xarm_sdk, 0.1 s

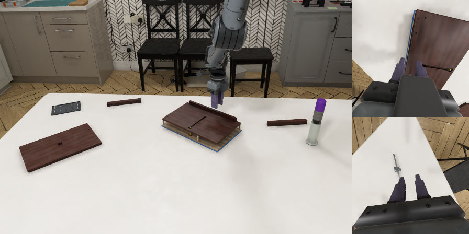R -195 -461 97, 2 2 -100, -97 -25 -3, 28. L 307 52 103, 0 0 -100, -9 100 0, 32. Base. Camera -450 999 812, 62 -57 -54, -69 -72 -5
right.set_servo_cartesian([-194.8, -461.2, 97.3, -178.4, 0.9, -75.6])
right.set_gripper_position(249)
left.set_servo_cartesian([307.0, 52.0, 102.6, -179.8, -0.2, -174.9])
left.set_gripper_position(286)
base.move(0.0, 0.0, 0.0)

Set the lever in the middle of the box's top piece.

right.set_servo_cartesian([-207.4, -471.3, 92.3, -179.8, 0.1, -78.2])
right.set_gripper_position(204)
left.set_servo_cartesian([307.2, 52.0, 103.5, -179.8, -0.3, -174.9])
base.move(0.0, -0.3, 0.0)
